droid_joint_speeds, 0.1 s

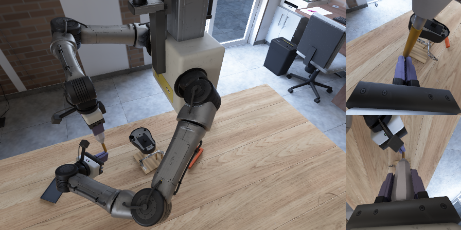R joints 104 0 -94 97 104 -84 82, 399 120 1116, -1 0 -100, 25 -97 0, 34. L joints 57 39 -75 90 128 -92 82, 412 130 937, -73 -51 -45, -58 82 0, 2. Torso joints 367. Base. Camera 350 664 1701, -29 -61 -73, -91 41 2

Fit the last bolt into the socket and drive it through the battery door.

[0.00, 0.00, 0.00, 0.00, 0.00, 0.00, 0.00, 1.00, 0.00, 0.01, 0.00, 0.01, 0.00, 0.00, 0.01, 0.97, 0.000, 0.000, 0.000, 0.00]
